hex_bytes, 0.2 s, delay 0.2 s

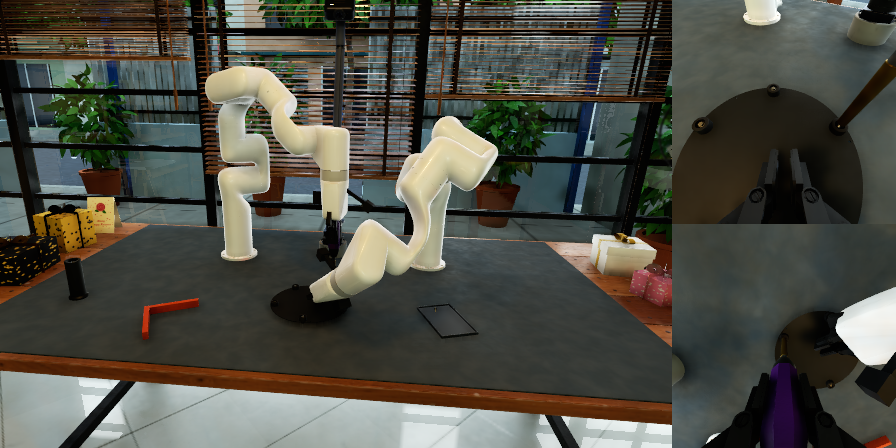R 0 343 1061, 1 100 0, -25 0 -97, 29. L -31 493 972, -39 61 69, 87 0 49, 12. Camera 528, 0 29 96, 100 -2 0

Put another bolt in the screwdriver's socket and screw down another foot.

809801803800800800FED800800800800800800DD7
